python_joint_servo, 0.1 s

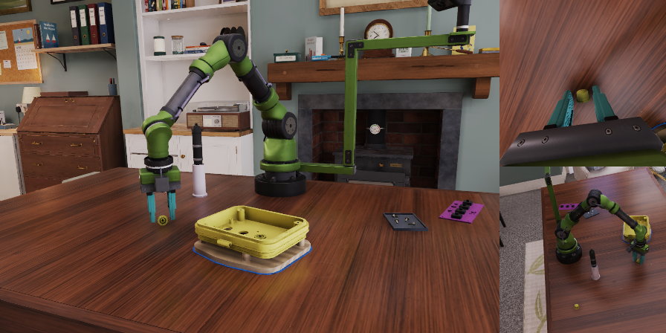R joints 19 39 -3 97 -19 56 -75, 405 -182 25, -8 -6 -100, -66 76 0, 38. Camera 1210 401 343, -90 -38 -20, -38 92 -2
arm.servo_j([0.335, 0.672, -0.061, 1.685, -0.327, 0.972, -1.310])
arm.gripper.move(0.038)

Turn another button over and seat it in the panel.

arm.servo_j([0.218, 0.733, -0.134, 1.600, -0.458, 1.115, -1.243])
